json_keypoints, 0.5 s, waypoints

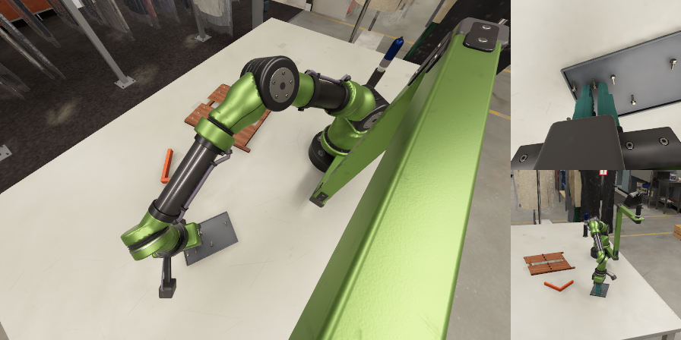R 189 512 16, 4 -4 -100, -59 -81 1, 10. Camera 19 448 528, 28 -38 -88, -80 -59 0
{"arm": {"points": [184.1, 516.6, 135.6, 197.6, 524.4, 15.7, 179.8, 500.2, 15.9]}}

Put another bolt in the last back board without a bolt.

{"arm": {"points": [184.5, 516.0, 137.1, 194.6, 520.5, 17.2, 182.7, 504.3, 17.3]}}
